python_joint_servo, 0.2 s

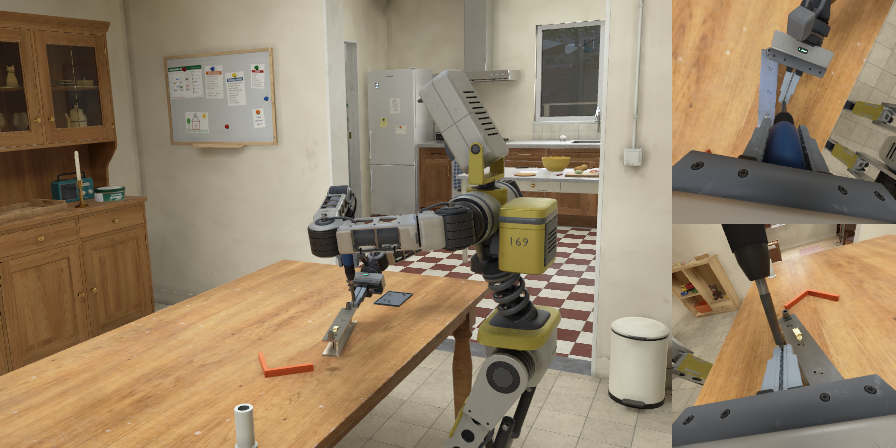R joints 61 38 -88 81 -36 46 -94, 451 -24 867, -8 91 -41, 100 9 0, 2. L joints 84 24 -77 96 -91 88 -9, 445 18 1006, 2 -23 -97, -98 -17 2, 36. Torso joints 423. Base. Camera -454 1612 1481, 50 -85 -19, -87 -50 -4
right.servo_j([1.060, 0.671, -1.537, 1.407, -0.624, 0.804, -1.649])
right.gripper.move(0.002)
left.servo_j([1.474, 0.423, -1.340, 1.677, -1.585, 1.544, -0.154])
left.gripper.move(0.036)
torso.move(0.423)
base.move(0.000, 0.000, 0.000)

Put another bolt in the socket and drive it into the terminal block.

right.servo_j([1.061, 0.675, -1.537, 1.411, -0.625, 0.804, -1.648])
right.gripper.move(0.000)
left.servo_j([1.467, 0.420, -1.345, 1.676, -1.594, 1.536, -0.155])
left.gripper.move(0.027)
